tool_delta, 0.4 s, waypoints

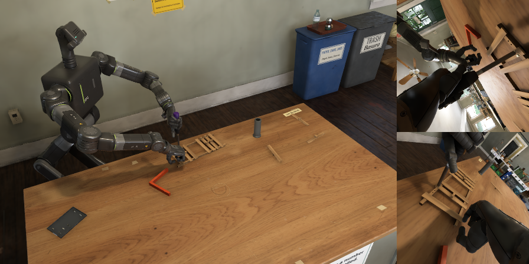R -167 1201 1364, 0 100 0, 84 0 55, 4, tips 18 34 106, 18 60 108, 7 44 74, -10 40 66, -21 39 59. L -116 1072 1494, 87 27 -41, 44 -6 90, 0, tips 64 -96 79, 21 -30 75, 5 -27 64, -11 -26 61, -29 -45 74. Base. Camera 2001, -3 59 80, 100 5 0

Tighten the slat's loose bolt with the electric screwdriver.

R500500500500500500501t500500500i500500500m500500500r500500500l500500500 L510498505500500500500t500500501i500500497m500498498r500499497l500500500 B500500500
